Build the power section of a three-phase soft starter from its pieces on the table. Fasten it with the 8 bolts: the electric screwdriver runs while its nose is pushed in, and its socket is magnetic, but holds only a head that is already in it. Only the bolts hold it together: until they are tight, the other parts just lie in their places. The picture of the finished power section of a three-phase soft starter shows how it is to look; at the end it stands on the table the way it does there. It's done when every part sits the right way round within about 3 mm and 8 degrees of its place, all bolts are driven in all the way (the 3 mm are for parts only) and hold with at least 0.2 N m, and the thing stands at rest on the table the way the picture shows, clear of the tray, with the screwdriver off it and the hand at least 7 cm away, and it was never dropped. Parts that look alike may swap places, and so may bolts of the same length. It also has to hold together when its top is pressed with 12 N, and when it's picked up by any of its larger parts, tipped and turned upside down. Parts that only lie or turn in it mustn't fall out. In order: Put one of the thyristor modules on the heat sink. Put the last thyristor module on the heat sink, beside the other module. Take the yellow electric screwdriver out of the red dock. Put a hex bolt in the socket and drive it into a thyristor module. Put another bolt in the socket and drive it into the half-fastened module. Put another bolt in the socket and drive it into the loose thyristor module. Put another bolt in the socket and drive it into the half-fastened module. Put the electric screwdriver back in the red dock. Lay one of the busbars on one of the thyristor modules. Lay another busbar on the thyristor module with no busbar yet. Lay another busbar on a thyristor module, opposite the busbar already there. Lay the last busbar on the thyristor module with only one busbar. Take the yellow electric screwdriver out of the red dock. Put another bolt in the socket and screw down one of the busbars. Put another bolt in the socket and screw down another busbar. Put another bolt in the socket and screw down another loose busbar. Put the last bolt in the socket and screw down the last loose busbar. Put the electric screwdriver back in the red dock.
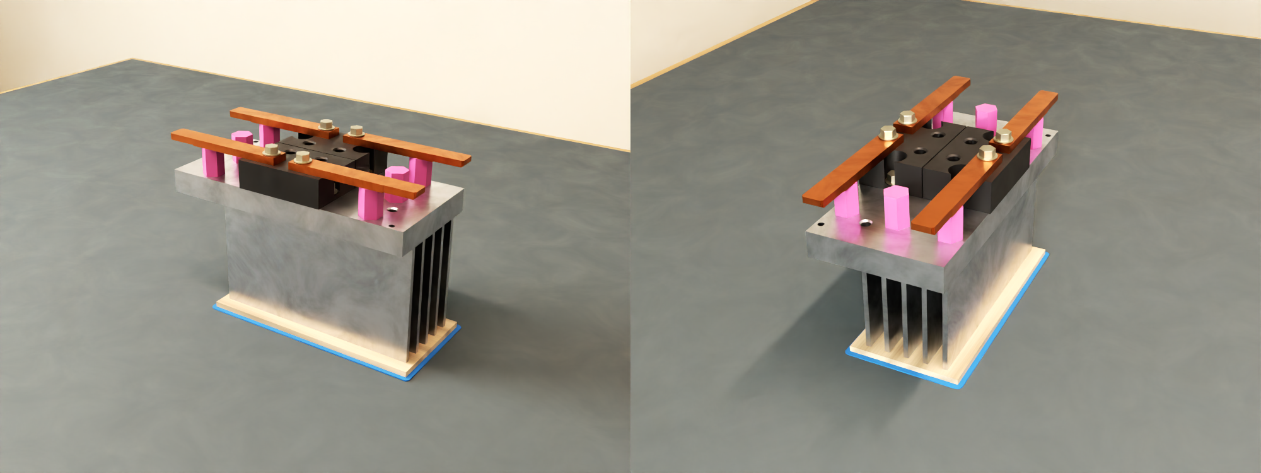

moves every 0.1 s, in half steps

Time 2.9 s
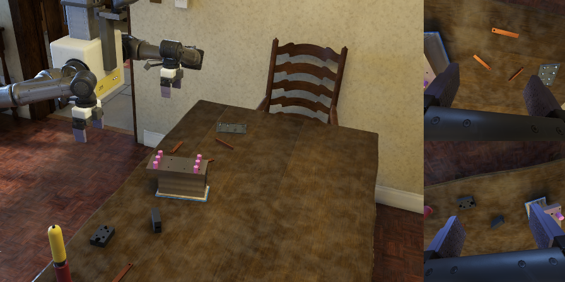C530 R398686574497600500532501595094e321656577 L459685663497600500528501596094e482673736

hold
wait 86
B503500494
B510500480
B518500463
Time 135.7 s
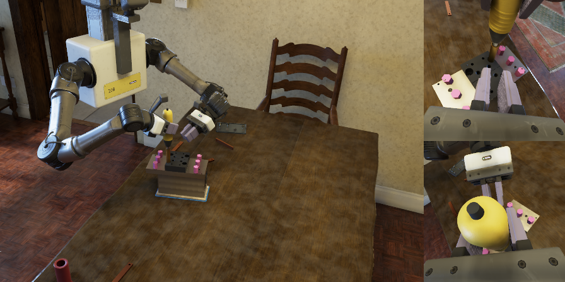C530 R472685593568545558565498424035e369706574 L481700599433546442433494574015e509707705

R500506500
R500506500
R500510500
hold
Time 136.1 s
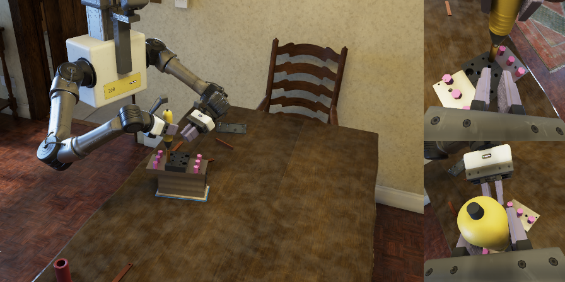C530 R472685593568544558565499424035e368707575 L481700599433546442433494574015e509707705

R502508501
R502508501
hold
R502508501
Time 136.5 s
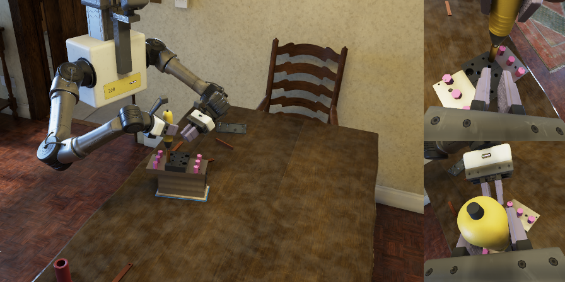C530 R472685593568545558565499424035e368707575 L481700599433546442433494574015e509707705

hold
R502510501
hold
R500510500
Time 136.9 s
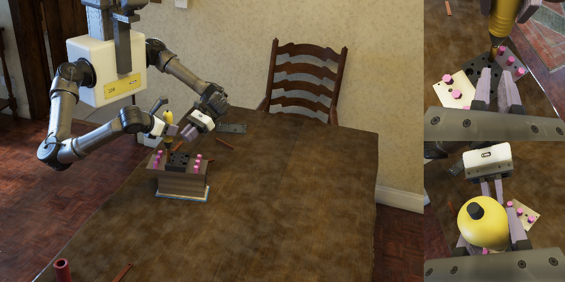C530 R472686593568545558565499424035e368707575 L481700599433546442433494574015e509707705

hold
hold
R502510501
hold
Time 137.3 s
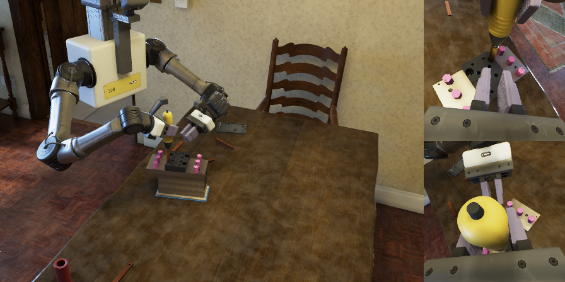C530 R472686592568544558565499424035e368707575 L481700599433546442433494574015e509707705

R502510501
hold
R502512501
hold
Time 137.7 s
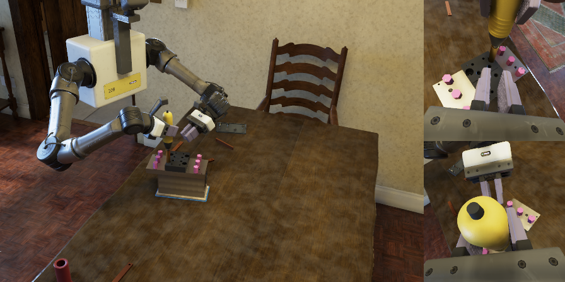C530 R472686592568544558565499424035e368707575 L481700598433546442433494574015e509707705

hold
hold
R501512503
hold
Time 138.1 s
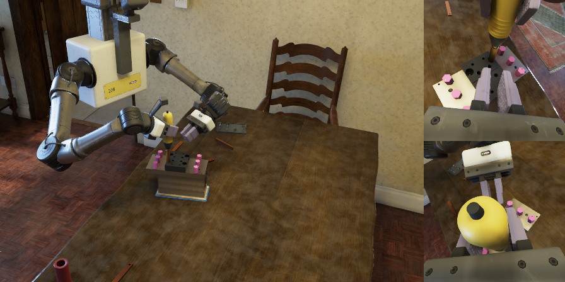C530 R472687592568544558565499424035e368708575 L481700598433546442433494574015e509707705

R502514501
hold
hold
hold
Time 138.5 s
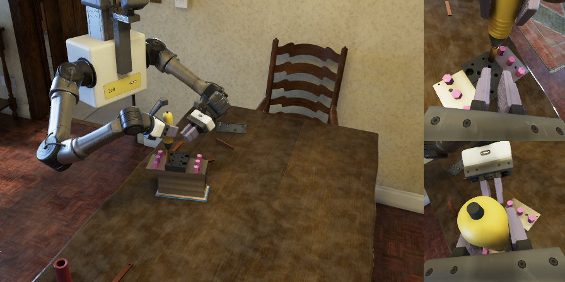C530 R472687592568544558565499424035e368708575 L481700598433546442433494574015e509707705

hold
hold
hold
hold
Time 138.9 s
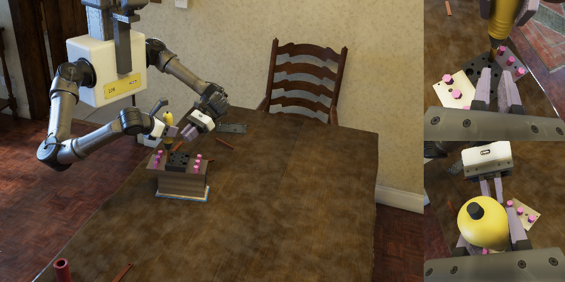C530 R472687592568544558565499424035e368708575 L481700598433546442433494574015e509707705

hold
hold
hold
hold
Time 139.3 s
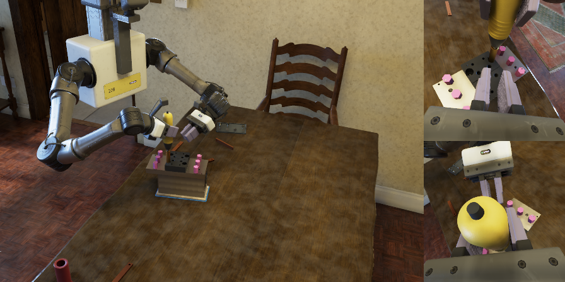C530 R472687592568545558565499424035e368708575 L481700599433546442433494574015e509707705

hold
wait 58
R502508501 L501502503500500500495
R502498501 L509508517504498498500
R501486503 L516514535508496495500
